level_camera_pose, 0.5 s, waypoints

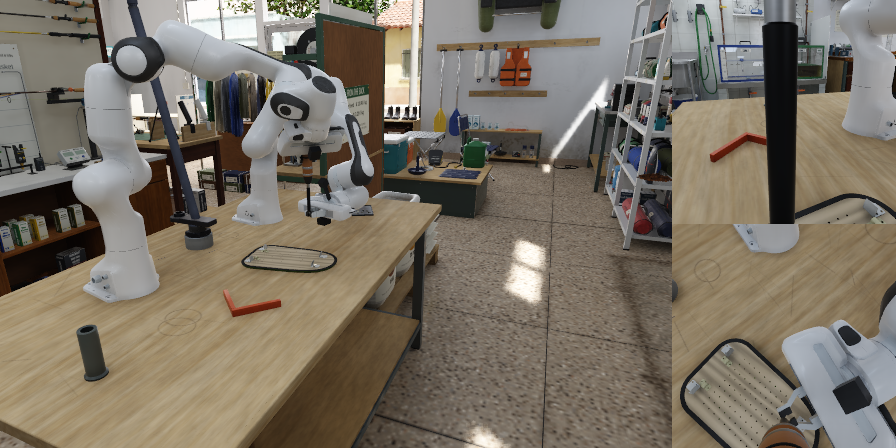R -97 261 1441, -23 81 54, 92 0 39, 33. L -91 448 1451, -64 1 -77, -77 0 64, 7. Camera 605, -1 32 95, 100 2 0
R476565610477581554592500539033 L477612613436501423423500564007

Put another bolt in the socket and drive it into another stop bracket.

R476563611477581554592500539023 L477612613436500423423500564018
